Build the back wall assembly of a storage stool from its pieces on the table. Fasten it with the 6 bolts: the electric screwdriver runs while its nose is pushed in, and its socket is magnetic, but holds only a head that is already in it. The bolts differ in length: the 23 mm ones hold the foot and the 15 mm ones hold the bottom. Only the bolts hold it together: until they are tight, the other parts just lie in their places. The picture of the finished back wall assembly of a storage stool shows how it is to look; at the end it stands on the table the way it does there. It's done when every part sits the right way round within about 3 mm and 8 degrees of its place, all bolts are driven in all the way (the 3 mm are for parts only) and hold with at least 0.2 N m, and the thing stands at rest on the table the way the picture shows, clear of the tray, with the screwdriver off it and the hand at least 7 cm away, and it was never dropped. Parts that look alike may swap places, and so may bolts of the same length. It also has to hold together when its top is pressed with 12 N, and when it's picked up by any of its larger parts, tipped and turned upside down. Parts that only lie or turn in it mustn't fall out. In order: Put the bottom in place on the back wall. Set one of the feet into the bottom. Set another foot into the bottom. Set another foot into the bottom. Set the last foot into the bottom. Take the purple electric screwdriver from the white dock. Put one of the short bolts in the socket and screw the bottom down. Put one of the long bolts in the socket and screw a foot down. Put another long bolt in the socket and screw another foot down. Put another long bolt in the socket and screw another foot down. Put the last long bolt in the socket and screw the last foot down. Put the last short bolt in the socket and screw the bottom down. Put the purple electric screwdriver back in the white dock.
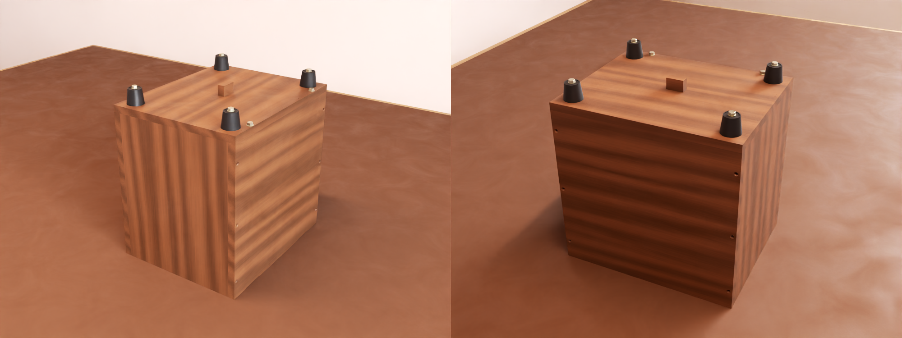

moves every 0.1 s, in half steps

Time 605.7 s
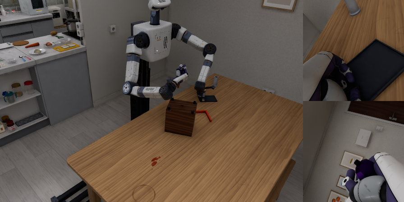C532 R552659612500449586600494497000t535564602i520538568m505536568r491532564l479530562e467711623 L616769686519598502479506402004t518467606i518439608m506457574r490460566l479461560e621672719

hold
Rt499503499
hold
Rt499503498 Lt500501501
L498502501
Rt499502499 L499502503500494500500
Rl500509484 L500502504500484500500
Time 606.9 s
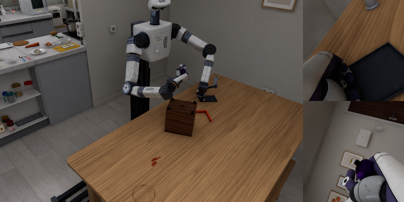C532 R552659612500449586600494497000t535564603i519537568m505536568r491532564l479530562e467711623 L616769688518598506503505400005t517468607i518439608m506457574r490460566l479461560e622674721

Rt499502498 L500502509500470500500
Rt499503498 L499502507500470500500t499500500
L497504508500470500500
Rt499503498 L499502507500478500500
L500502504501488502500t501500500
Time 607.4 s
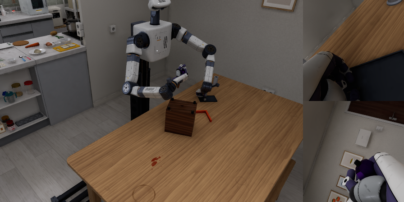C532 R552659612500449586600494497000t535564602i520537568m505536568r491532564l479530562e467711623 L616769690516598509527505404005t517468607i518439608m506457574r490460566l479461560e622676724

hold
Rt499504498i502509489
hold
hold
Rt500502499r499512489 L501504502
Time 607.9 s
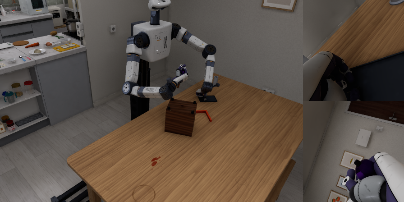C532 R552659612500449586600494497000t535565602i520537568m505536568r491532564l479530562e467711623 L616769690515598510528505404005t517467606i518439608m506457574r490460566l479461560e622676724

Rt500501499 Lt500499500i500501500
L501506502t500499499i500502499m500499500r500500499
Ri501509489 Lt500496498i500504498m500499498r500500498l500500498
L498506501t501494498i501506497m500500497r500500497l500500497
L500506500t501493498i501506497m500500497r500500497
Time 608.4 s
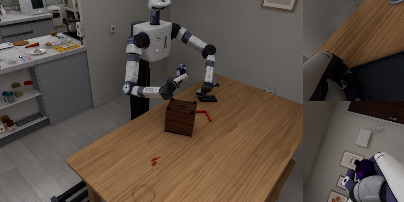C532 R552659612500449586600494497000t535564602i520537568m506536568r491532564l479530562e467711623 L616769690515598510528505404000t518464604i519442606m506457572r490460564l479461558e622677724

L500506500i501505498m500500497r500500497l501500497
Rt499502499 L501506502i500503500m500500497r500500497
Rr498512488 Li500501500m500500497r500500497l501499498
L500506500t500498500i500503499m500500497r500500497l500500498
Lt500499500i500502499m500500497l500500498
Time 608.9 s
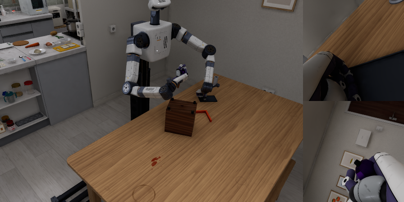C532 R552659612500449586600494497000t535564602i520537568m506536568r491532564l479530562e467711623 L616770690515598510528505404000t518459603i519445605m506457567r490460560l479460554e622677724

Lt500498501i501503500m500500497r500499497l500500498
Lt500499501i500502500m500500497l500499498
L498508501t500500501m500499498
Rl500509485 Lt500498500i501504499r499499499l500499499
Rt499503499 Lt500497499m500499499
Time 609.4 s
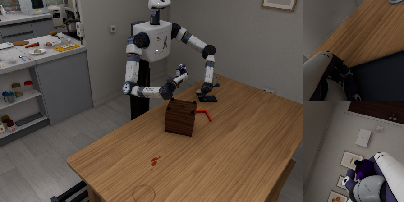C532 R551659612500449586600494497000t535564602i520537568m506536568r491532564l479530562e467711623 L616770690515598510529505404000t519459603i519446605m506456563r490459557l479459551e622677724

Rr499512488 L501506502i501505498r499499499l500499499
Lr500498499
Rt499502499
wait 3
Ri500509489 L500504500t500497500i500504499
L498500501t500498500
L498496501i500503499
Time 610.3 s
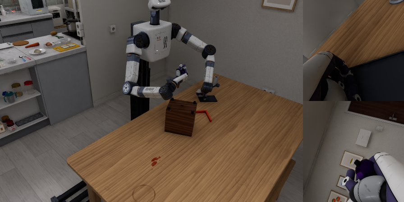C532 R551659612500449586600494497000t535564603i520538568m506536568r491532564l479530562e467711623 L616770690515598510528505404000t518459604i519446606m506455563r490457556l478458551e622677724

Rt499502498i501509489 L500492500t500498500
L503486501t500497500
L501482502
Rt499503498 L500478500i501503498
Rl499509485 L499476498i501504498
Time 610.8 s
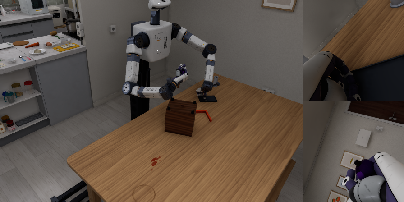C532 R552659612500449586600494497000t535564602i520538568m505536568r491532564l479530562e467711623 L616766690515598510528505404000t518459605i519446607m506455563r490457556l478458551e623675725

L499474498
L498474501
Rt499503498r499511487 L500480500
hold
Rt499504498 L500498500
